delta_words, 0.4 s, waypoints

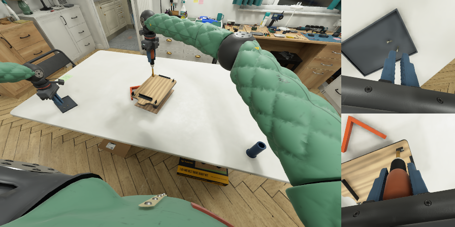R -122 386 797, -3 100 1, 55 1 83, 34. L -692 550 553, 0 100 -1, 15 -1 -99, 11. Camera 604, 0 76 65, 100 -1 0

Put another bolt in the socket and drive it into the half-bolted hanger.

R right 1 down 5 tipaway 0 close 34 L right 0
